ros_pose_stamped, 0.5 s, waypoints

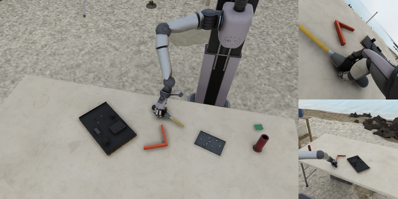R 520 -336 13, 7 12 -99, 88 -48 0, 35, tips 13 13 105, 18 59 106, 3 62 104, -10 61 102. Base. Camera 1360 -217 1125, -64 -15 -76, -22 98 -1
pose: {position: {x: 0.5197, y: -0.3355, z: 0.0127}, orientation: {x: -0.858, y: -0.508, z: -0.059, w: 0.035}}
gripper: {position: 0.0353}
thumb: {thumb_x: 0.0129, thumb_y: 0.0127, thumb_z: 0.1049}
index: {index_x: 0.0177, index_y: 0.0594, index_z: 0.1056}
middle: {middle_x: 0.0032, middle_y: 0.0618, middle_z: 0.1044}
ring: {ring_x: -0.0102, ring_y: 0.0609, ring_z: 0.1022}
base: {forward: 0.0000, left: 0.0000, turn_left: 0.000}

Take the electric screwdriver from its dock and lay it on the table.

pose: {position: {x: 0.5198, y: -0.3362, z: 0.0098}, orientation: {x: -0.858, y: -0.509, z: -0.058, w: 0.039}}
gripper: {position: 0.0481}
thumb: {thumb_x: 0.0129, thumb_y: 0.0120, thumb_z: 0.1040}
index: {index_x: 0.0177, index_y: 0.0670, index_z: 0.1046}
middle: {middle_x: 0.0033, middle_y: 0.0782, middle_z: 0.1056}
ring: {ring_x: -0.0102, ring_y: 0.0673, ring_z: 0.1022}
base: {forward: 0.0001, left: 0.0001, turn_left: 0.000}
